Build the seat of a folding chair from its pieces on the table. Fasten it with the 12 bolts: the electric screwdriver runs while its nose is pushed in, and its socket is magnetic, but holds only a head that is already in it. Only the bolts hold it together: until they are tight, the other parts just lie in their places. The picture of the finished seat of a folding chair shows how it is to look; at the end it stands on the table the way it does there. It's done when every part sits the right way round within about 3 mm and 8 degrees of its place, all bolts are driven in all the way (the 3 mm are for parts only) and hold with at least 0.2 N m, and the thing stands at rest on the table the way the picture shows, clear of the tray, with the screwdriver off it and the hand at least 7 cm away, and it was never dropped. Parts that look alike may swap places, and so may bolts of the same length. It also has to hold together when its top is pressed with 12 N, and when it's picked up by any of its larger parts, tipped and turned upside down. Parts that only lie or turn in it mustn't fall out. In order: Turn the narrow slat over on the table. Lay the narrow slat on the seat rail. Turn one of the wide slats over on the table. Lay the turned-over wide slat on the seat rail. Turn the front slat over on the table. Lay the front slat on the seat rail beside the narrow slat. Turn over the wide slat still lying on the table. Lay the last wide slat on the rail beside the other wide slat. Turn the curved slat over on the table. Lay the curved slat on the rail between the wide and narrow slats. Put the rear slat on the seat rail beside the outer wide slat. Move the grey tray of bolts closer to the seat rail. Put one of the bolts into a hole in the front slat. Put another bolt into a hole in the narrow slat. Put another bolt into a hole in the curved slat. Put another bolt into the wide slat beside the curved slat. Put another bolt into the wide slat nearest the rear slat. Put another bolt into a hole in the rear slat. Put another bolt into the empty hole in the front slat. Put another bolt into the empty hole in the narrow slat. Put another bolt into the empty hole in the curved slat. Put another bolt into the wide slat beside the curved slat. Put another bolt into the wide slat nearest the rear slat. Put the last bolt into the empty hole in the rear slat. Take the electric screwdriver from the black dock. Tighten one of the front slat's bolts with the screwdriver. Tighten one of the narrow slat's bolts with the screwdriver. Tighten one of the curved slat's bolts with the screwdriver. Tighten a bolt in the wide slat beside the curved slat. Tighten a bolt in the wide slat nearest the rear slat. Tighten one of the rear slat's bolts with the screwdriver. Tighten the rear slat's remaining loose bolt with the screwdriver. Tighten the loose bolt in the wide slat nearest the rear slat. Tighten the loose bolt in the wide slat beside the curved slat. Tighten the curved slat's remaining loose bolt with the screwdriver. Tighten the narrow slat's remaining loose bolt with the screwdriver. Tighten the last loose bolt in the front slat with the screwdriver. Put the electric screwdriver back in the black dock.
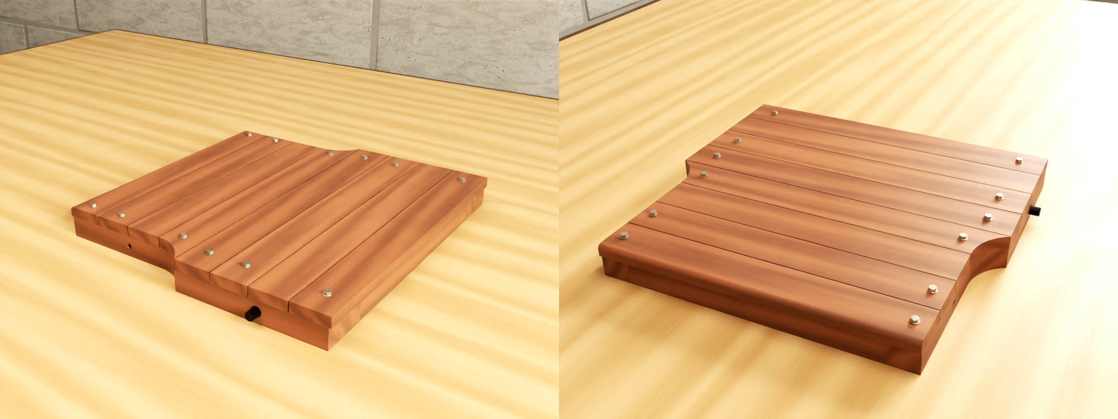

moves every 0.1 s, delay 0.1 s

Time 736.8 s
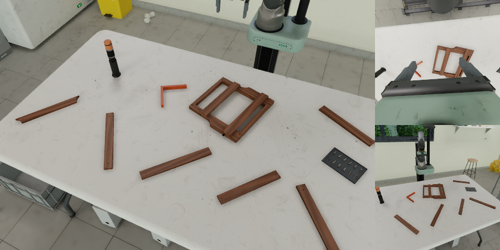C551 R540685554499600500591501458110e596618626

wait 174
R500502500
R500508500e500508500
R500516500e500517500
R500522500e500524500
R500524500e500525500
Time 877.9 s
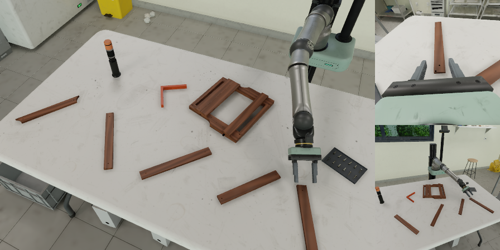C551 R601762390497549413400501504056e619715528

hold
hold
hold
hold
hold
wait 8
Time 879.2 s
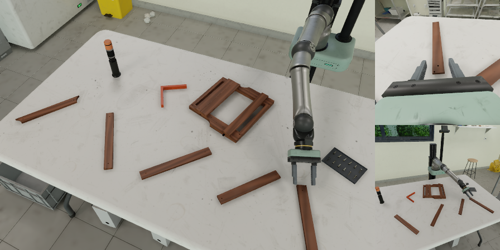C551 R600764388494547412400501508056e620717527

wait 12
R500503500
R500511500
R500516499
R500516498
R499512499
hold
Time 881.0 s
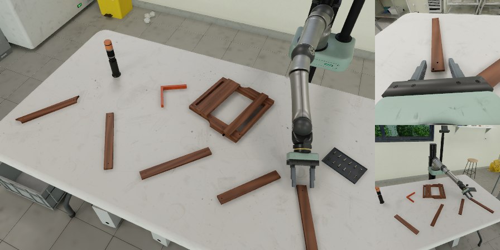C551 R600769388494548412400501508056e621721526

hold
R500500500500500500466
hold
hold
hold
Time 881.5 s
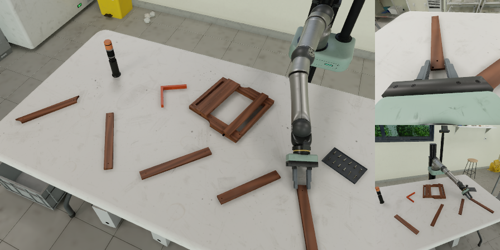C551 R600771388494547412400501508035e621723526

hold
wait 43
R500494500
R500487500
R502481504500501500500
R505481509500502500500
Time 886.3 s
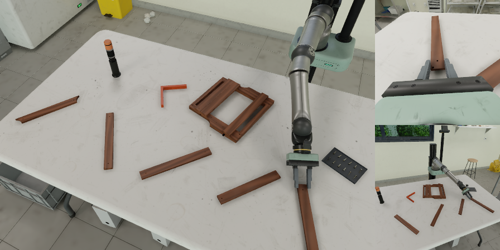C551 R600769388494548412400501508035e621721526

R509479516501504500500
R512478523502506500500
R513477530503508500500
R513480532503509500500
R515481533503510500500
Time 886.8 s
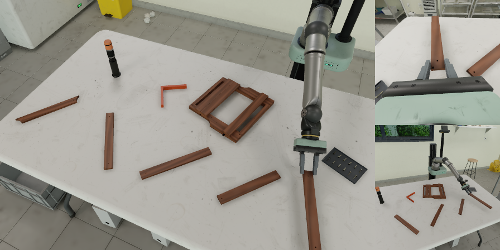C551 R606758399486550415401501516035e631690529

R517483536503511499500e569461506
R519485539503512499500
R521489540503512500500e571476511
R520493542503512499500e567484512
R521498543503512499500
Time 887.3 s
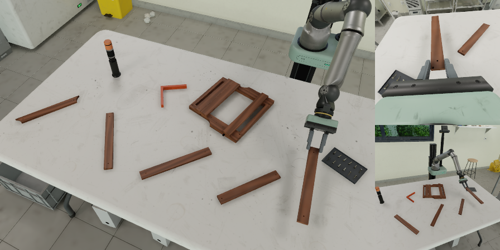C551 R614749420469555422407500537035e666669534

R521503543503512499500e559496515
R520508539502511499500
R518511532502509500500
R513511523502506500500e532508507
R509508514502504500500
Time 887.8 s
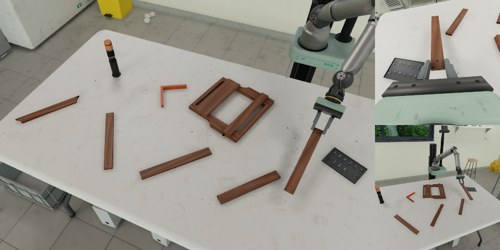C551 R623750442455558432417501556035e695666542

R505504506
hold
hold
hold
hold
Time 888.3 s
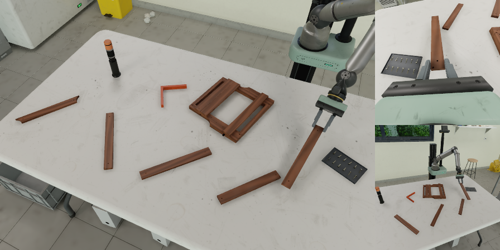C551 R625752446453560435419500559035e700667543

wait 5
R500502500
R500511500
R500519500e515523490
R496520503
R491516508
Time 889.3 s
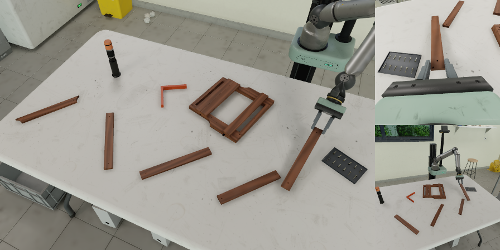C551 R625755446453560435419500559035e703672541

R487509513
R487503517
R486500521
R486499522
R487500523
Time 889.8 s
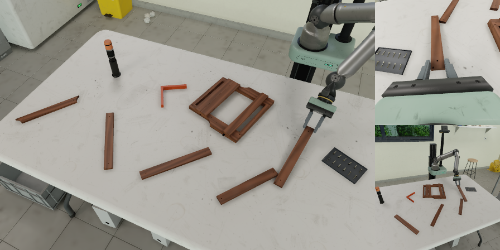C551 R619761453453559434419500558035e706677539

R488501523
R486501521500500501500
R484501520500499501500
R483501518500498500500
R483500517500497500500
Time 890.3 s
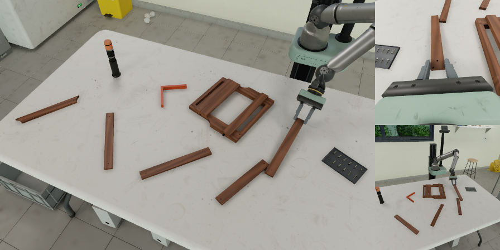C551 R612761465454559434418500557035e706677539

R483499517500496500500
R482499517500496500500
R482499516500496500500
R482500516500495500500
R482500516500495500500e482502491
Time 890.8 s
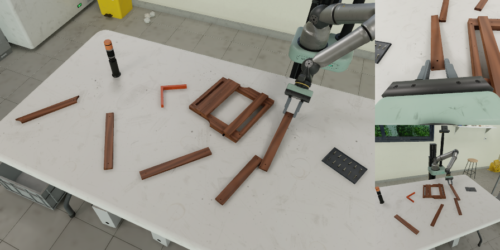C551 R602761474460560431413500550035e699676536

R482500516500496500500
R482500514500496501500
R483499512499495501500
R496496506496497502500
R510491500492499503500
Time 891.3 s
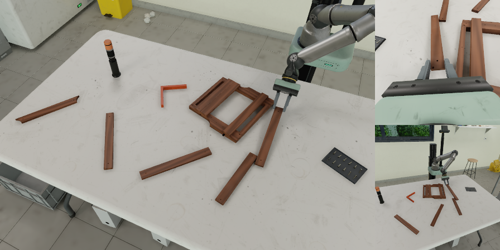C551 R592761482467559427409500541035e688677531

R513492498492499504500
R505496500493499503500
R502498500495500502500
hold
hold
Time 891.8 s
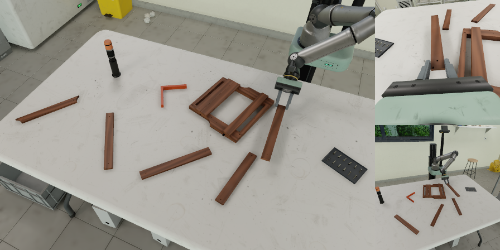C551 R596758482465548419408500540035e692679531

hold
hold
hold
R500500500500499500500
hold
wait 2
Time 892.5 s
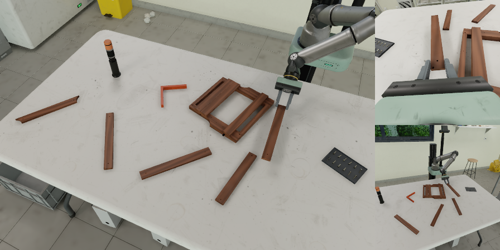C551 R596758482466548419408500539035e691679531

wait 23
R500497500
R500490500e503495504
R496486500
R488488499
R477492496500499500500
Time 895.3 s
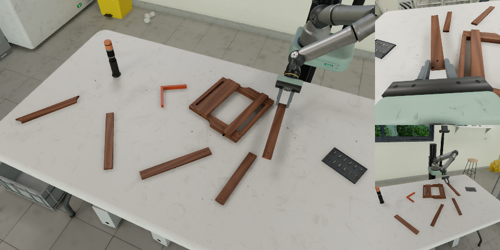C551 R595755482466548419408500539035e692677532

R465496492500497500500e466504489
R455499490501497500500
R450501488501497499500e454513487
R450500488501497499500
R453501491501497500500
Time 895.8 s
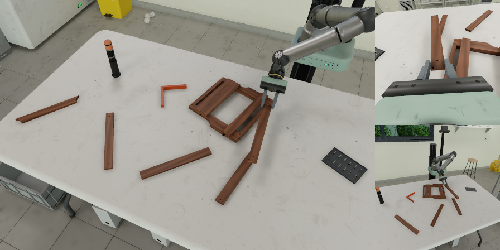C551 R578753478470550419406500535035e672679527

R460500494501498500500e463513495
R471500495500499500500
R484499497
R493499499
hold
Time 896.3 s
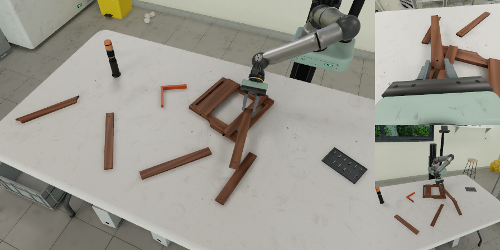C551 R557753473474552419405501531035e655685525

hold
hold
R501500500500499500500
hold
hold
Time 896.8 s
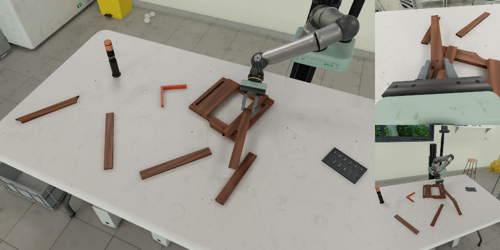C551 R556753473474552418405501531035e654685525

hold
B500494500
B500483500
B500470500
B499459500
B499450500
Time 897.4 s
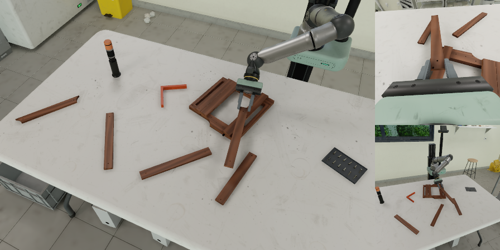C551 R550753476474552418405500531035e648685528

B501443500
B501438500
B499437499
B499439499
B500444500
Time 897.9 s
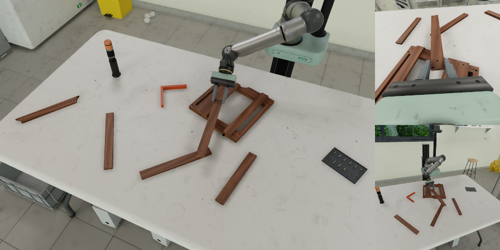C551 R522753490474552418405501531035e619685541

B500451500
R500499500 B500461500
B500472500
B500483500
hold
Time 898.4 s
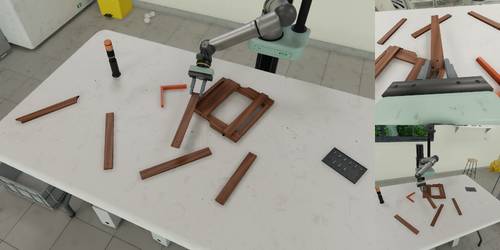C551 R499753500474552418405501531035e597685551

hold
hold
hold
hold
hold
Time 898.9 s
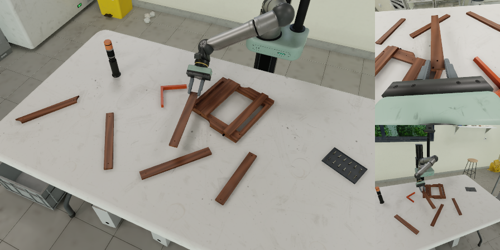C551 R497753501474552418405501531035e596685552

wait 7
R498500500
R489501497500499500500
R477502495
R464503493501498500500e466516500
R455504491501497500500
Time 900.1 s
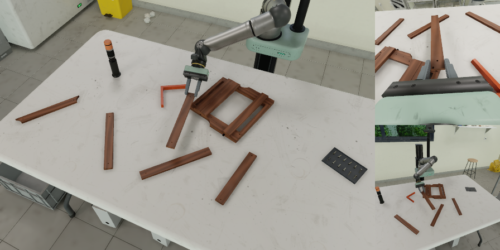C551 R494754500475552418405500530035e590687552

R451504489501497500500
R451503488500497500500e452525510
R454503489500498500500
R459503492501498500500
R470500495
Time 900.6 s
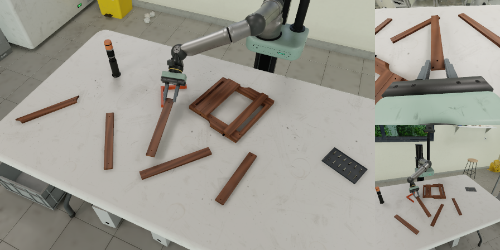C551 R467756493480555419403501524035e565699556

R482500497500499500500e481514509
R492499498
hold
hold
hold
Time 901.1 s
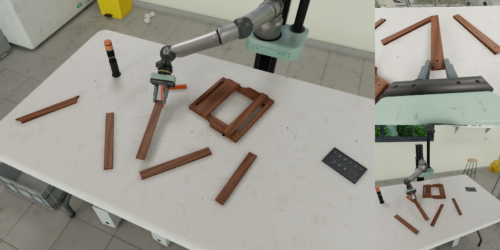C551 R458756491482555419403501522035e555705560

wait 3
R500501500
R500509500
R500518499
R502521495
R504517490
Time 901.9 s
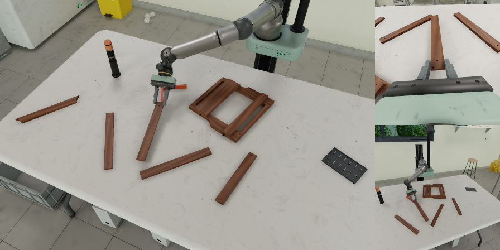C551 R458760491482555419403501522035e555707560

R507510484
R508502480
R510499479e506506494
R510500479
R510500478
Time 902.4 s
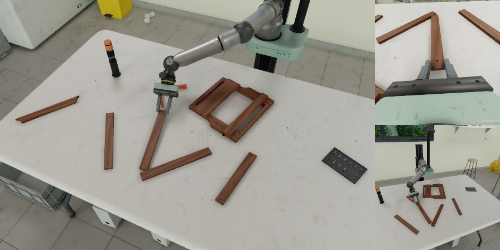C551 R461765483481555419403501523035e556711558

R511499478
R511499479
R511499480
R512500481
R513500481499499500500
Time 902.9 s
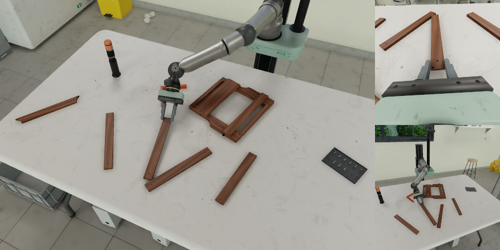C551 R467765471481555419403500523035e559713556

R513500480499498500500
R509499481499497500500
R501496489498496500500
R492491499496496501500
R490490504494498501500e492503505
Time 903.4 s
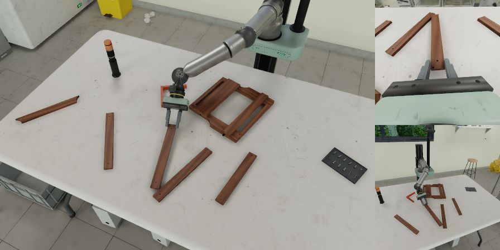C551 R473765462484555418402501520035e558716557

R494492503493499501500
hold
R499498501
hold
hold
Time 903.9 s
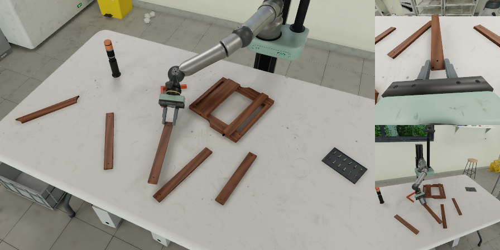C551 R469761463486548413401501517035e555716558

hold
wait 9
R500500500499501501500
hold
R500500500500500500500
R500499500
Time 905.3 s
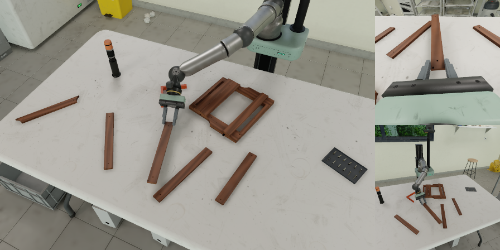C551 R469761463484547413402500518035e556716557

hold
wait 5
R500500500
hold
R500497500
R500490499
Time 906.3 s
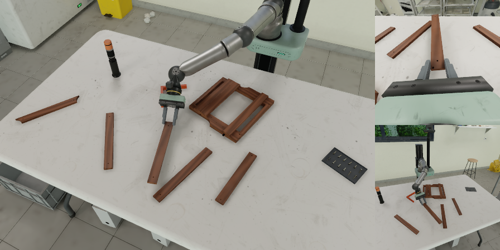C551 R469761463485548413402500517035e556716558

R498486502
R494487510500501500500
R487491521500503499500
R480496533501504499500
R474499542502505500500e496491504
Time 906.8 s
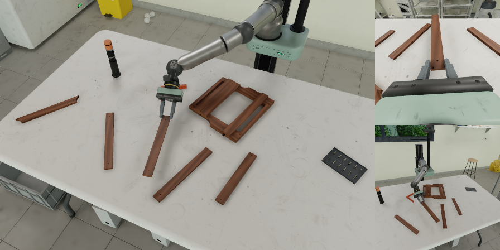C551 R465755469483548414402501520035e556711558

R471499545502506500500
R471497544502506499500
R471496546502506499500e490493509
R472497546502506500500
R474497545502506500500
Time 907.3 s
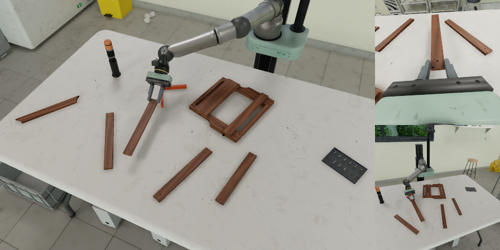C551 R450755494474552419405501531035e552706562

R473497545501506499500e487496511
R473499544501506499500
R472501545502506499500
R472499545502506499500e483501516
R473499545502506499500
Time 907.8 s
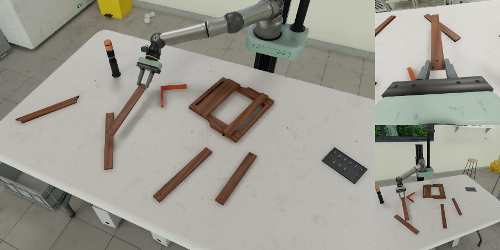C551 R435754519466556424409501541035e545703569

R473500545502506500500
R473498545501506500500e482503519
R474498543501505499500
R478498536501505499500
R484498526
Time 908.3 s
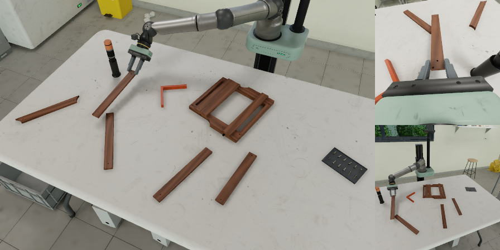C551 R421753541460558430413501550035e535705579

R491499514500502500500
R496500506
hold
hold
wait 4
R500502501
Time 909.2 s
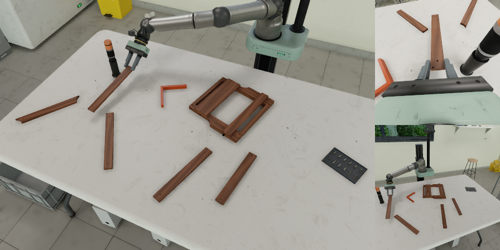C551 R416753548457559432415501553035e531705583

R500510501
R501517500e500510496
R505519498
R510517495
R516510493
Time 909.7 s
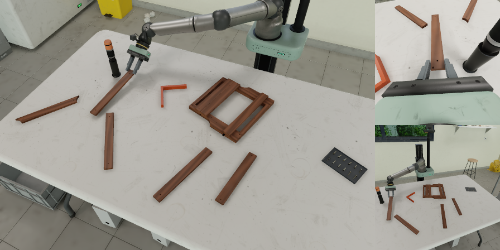C551 R418760548457559431415501553035e531708582

R521504494
R523500497e519490481
R523501500
R523500500
R524500499
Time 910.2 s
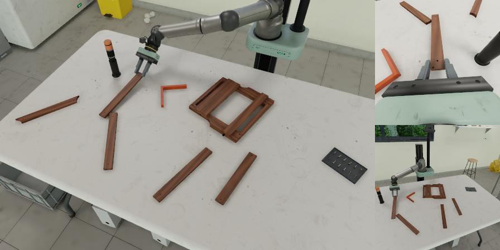C551 R430762547457559432416501554035e540704573

R523500499
R523500500e517493488
R523500499
R523499497
R522499497
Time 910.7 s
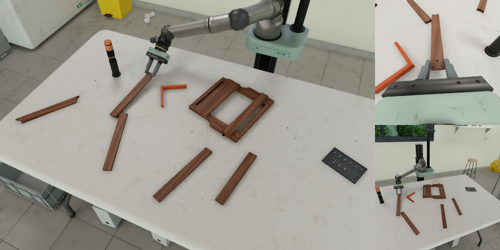C551 R441762546457559432416501554035e550698566

R522500497e516493491
R521499496
R517498498
R505494504496499503500
R493492509492499506500
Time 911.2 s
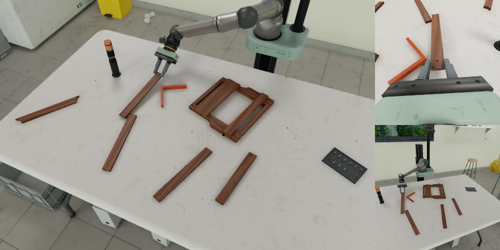C551 R453761545457559432416501554035e559693562

R492494509492500505500
R497496505494501504500e496503502
hold
hold
hold
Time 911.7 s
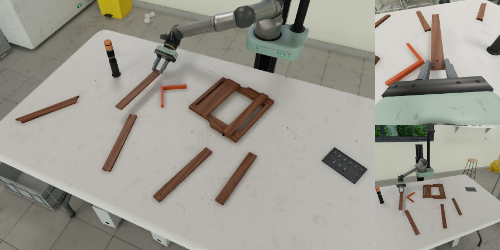C551 R451759548453548426415500553035e556693564

hold
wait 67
R500493500500499500500
R501483501501498499500
R503476505504495497500
R506475509509491495500e499487507
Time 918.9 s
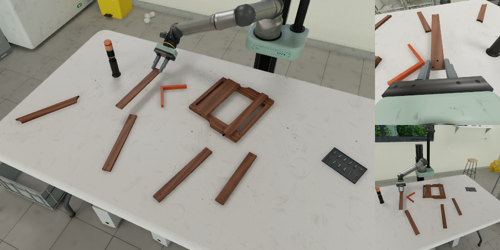C551 R451755548455549426415500552035e556691564

R507476513512489494500
R506475514513489494500
R505470515513489495500e493489511
R506466514513488495500
R506464516514489495500
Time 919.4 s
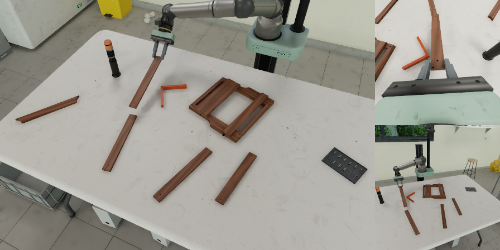C551 R454741555475569432406500535035e554684569

R506464518514489496500e492492512
R506466517514488497500
R505468515514488498500
R505469516514489498500
R505470516514489499500
